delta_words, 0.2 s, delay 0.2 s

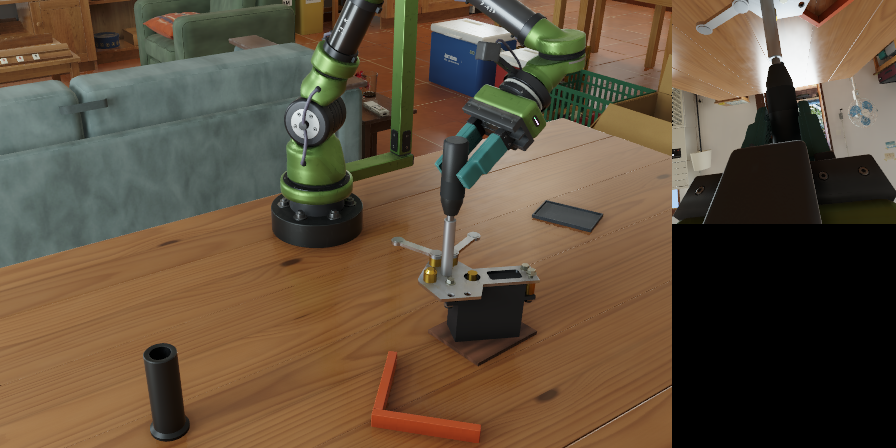R 159 389 911, -66 61 -43, 55 0 -84, 33. Camera 647, 0 46 89, 100 0 0

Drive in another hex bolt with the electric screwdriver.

R down 4 tipaway 0 close 10
